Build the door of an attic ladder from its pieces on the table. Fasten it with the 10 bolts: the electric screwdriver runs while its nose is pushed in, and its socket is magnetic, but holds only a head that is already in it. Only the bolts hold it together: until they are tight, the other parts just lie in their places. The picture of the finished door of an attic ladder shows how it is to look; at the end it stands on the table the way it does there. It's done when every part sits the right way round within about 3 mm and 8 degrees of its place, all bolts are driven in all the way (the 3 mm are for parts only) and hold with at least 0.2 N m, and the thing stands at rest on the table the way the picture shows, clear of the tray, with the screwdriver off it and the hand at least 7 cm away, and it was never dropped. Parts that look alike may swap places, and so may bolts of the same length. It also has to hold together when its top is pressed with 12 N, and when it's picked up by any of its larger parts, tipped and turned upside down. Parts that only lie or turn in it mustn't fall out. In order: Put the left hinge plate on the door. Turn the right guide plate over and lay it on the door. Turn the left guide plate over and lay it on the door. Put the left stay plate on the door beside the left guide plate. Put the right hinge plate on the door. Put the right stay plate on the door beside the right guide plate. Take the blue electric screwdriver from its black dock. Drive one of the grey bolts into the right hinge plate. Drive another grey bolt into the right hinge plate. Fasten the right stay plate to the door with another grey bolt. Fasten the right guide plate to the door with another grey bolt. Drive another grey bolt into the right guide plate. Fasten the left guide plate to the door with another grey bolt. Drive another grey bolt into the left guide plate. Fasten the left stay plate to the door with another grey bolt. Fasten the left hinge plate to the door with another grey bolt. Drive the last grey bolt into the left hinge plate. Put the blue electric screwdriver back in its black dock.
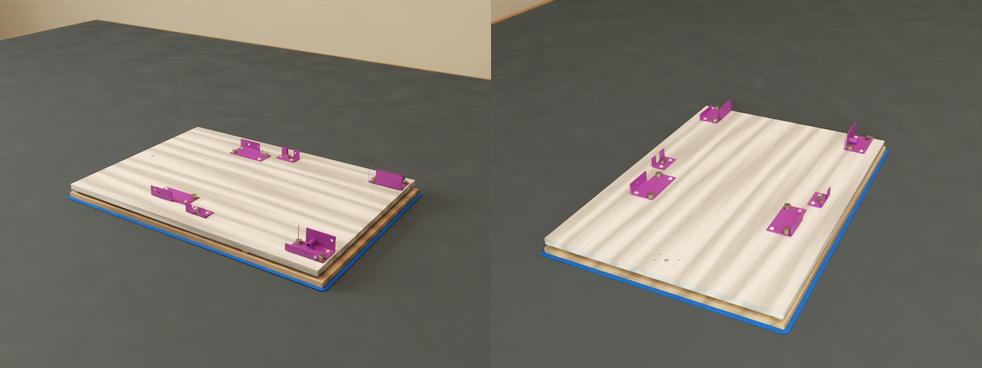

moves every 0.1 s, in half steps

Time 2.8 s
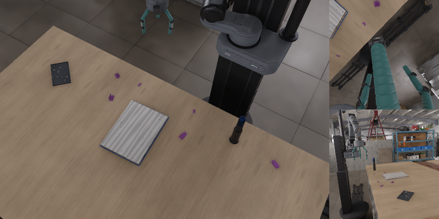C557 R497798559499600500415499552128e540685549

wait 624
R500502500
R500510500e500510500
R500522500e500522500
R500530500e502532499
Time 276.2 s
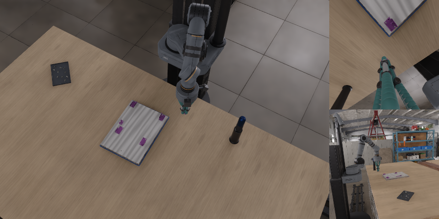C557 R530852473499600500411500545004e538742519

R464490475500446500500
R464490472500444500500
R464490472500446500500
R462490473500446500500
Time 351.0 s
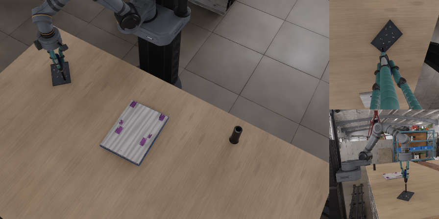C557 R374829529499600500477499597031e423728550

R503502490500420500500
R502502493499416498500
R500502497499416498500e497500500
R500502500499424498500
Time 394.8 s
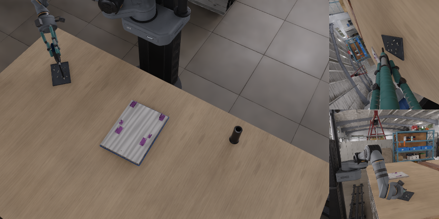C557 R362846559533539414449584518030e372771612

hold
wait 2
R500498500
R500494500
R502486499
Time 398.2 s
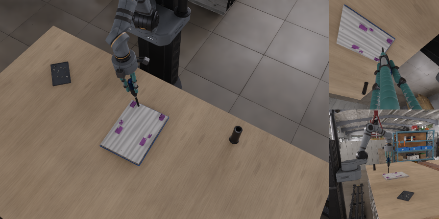C557 R472816480512599495428513569031e475720538

R595510459504502512500
R593512461504502512500
R591512462501500512500
R582512466500500510500
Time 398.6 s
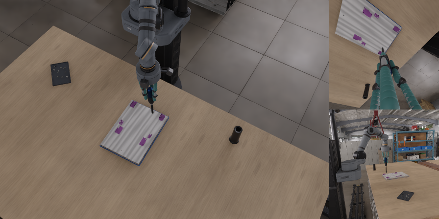C557 R490819473504600498428504569031e489724530

R564516472500502507500
R542518483
R520514490498500501500
R508508497
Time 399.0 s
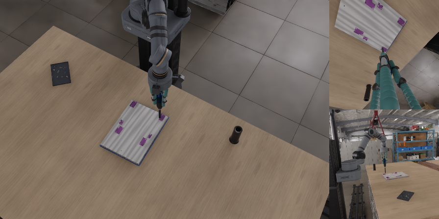C557 R501823468499600498429501570031e496728525

R501502502500500500500
R498500501
hold
hold
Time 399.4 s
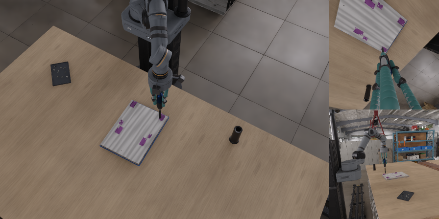C557 R501823468500600499429501570031e496728524

hold
hold
R500498500501500502500
hold
hold
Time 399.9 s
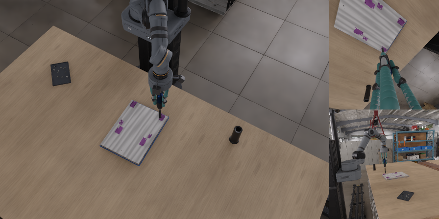C557 R501823468499600499429500570031e496728524

hold
hold
hold
hold
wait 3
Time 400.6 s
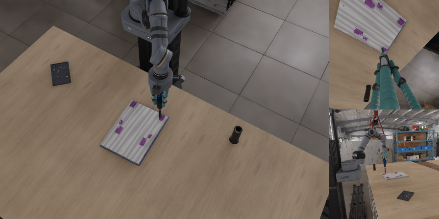C557 R501823468499600499429500570031e496728524

hold
hold
hold
hold
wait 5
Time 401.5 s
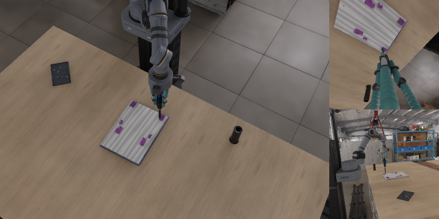C557 R501823468499600499429500570031e496728524

hold
hold
hold
hold
hold
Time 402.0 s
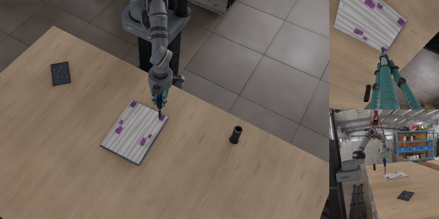C557 R501823468499600499429500570031e496728524

hold
hold
hold
hold
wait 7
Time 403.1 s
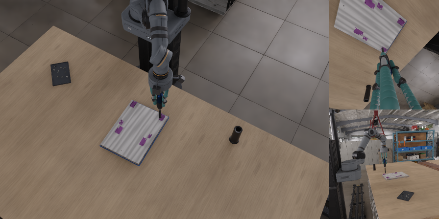C557 R501823468499600499429500570031e496728524

hold
hold
hold
hold
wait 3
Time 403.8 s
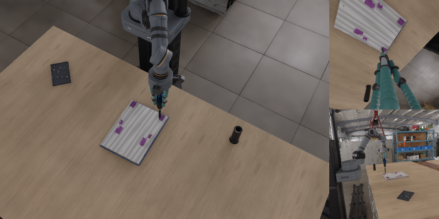C557 R501823468499600499429500570031e496728524

hold
hold
hold
hold
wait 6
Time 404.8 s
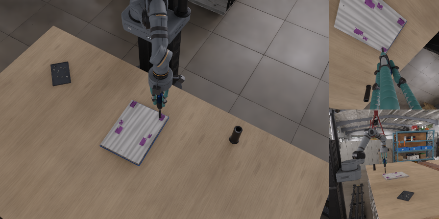C557 R501823468499600499429500570031e496728524

hold
hold
hold
hold
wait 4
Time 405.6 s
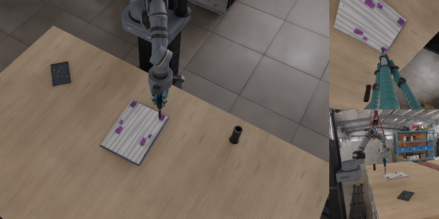C557 R501823468499600499429500570030e496728524

hold
hold
hold
hold
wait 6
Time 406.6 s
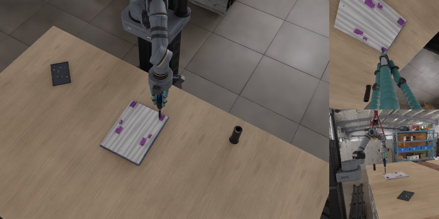C557 R501823468499600499429500570030e496728524

hold
hold
hold
hold
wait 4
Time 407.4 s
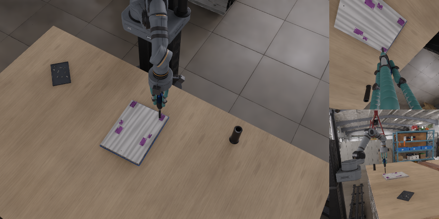C557 R501823468499600499429500570030e496728524

hold
hold
hold
hold
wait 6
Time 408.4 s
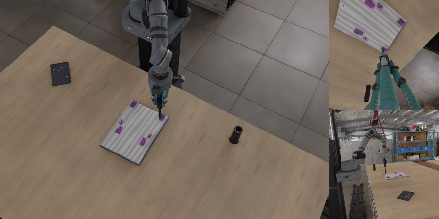C557 R501823468499600499429500570030e496728524

hold
hold
hold
hold
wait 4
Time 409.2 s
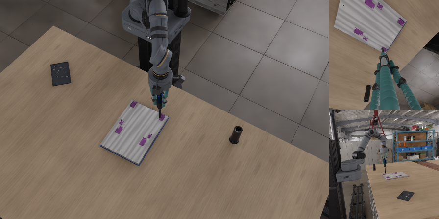C557 R501823468499600499429500570030e496728524

hold
R500502500
R500504500
R500506500
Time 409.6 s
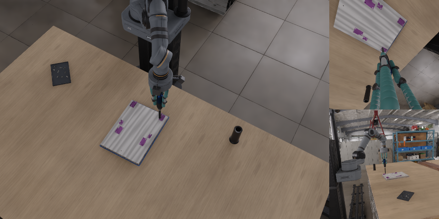C557 R501824468499600499429500570030e496729524

R500506500
R501506502
R501506502
R500504500
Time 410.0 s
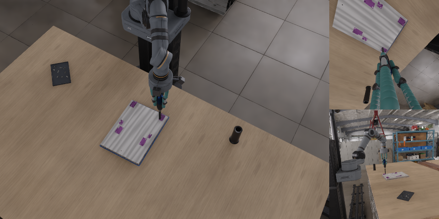C557 R501826468499600499429500570030e496729523

R500504500
hold
hold
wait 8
R498500501
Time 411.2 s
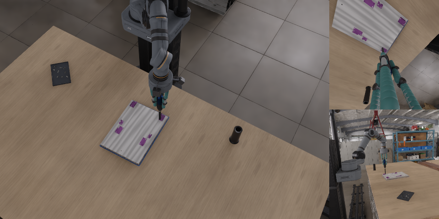C557 R501826468499600499429500570030e496729523

R498504501
R500506500
R500508500
R500510500
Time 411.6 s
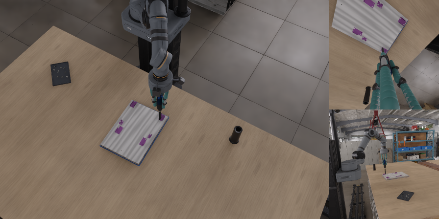C557 R501827468499600499429500570030e496729523

R500510500
hold
hold
hold
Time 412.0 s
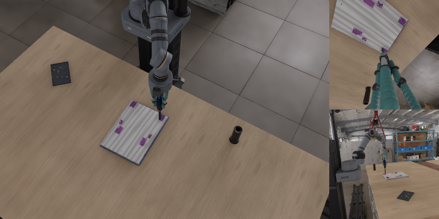C557 R501827468499600499429500570030e496729523

hold
R499508498
hold
hold
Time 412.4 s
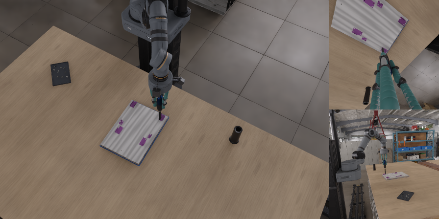C557 R501827468499600499429500570030e496729523

R500508500
hold
hold
hold
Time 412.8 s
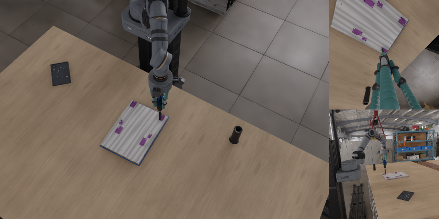C557 R501827468499600499429500570030e496729523

hold
R500508500
hold
hold
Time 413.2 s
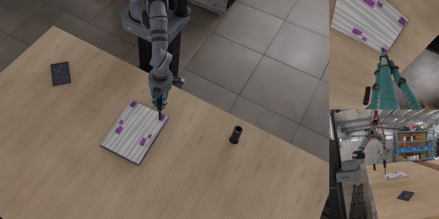C557 R501827468499600499429500570030e496729523

hold
R499508498
hold
R500508500
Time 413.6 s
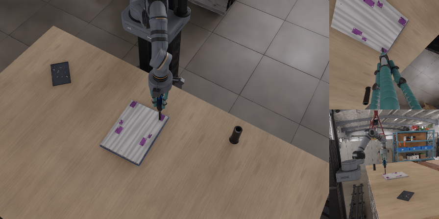C557 R501827468499600499429500570030e496730523

R500508500
hold
hold
hold
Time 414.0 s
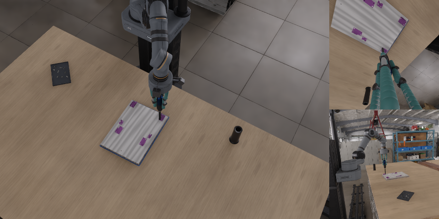C557 R501827468499600499429500570030e496729523

R500508500
hold
hold
R499508498
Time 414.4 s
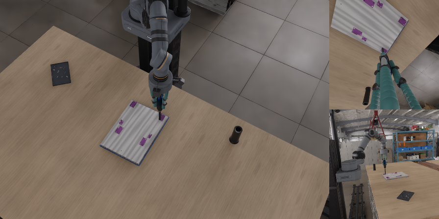C557 R501828468499600499429500570030e496729523

hold
R500508500
R500508500
R500508500
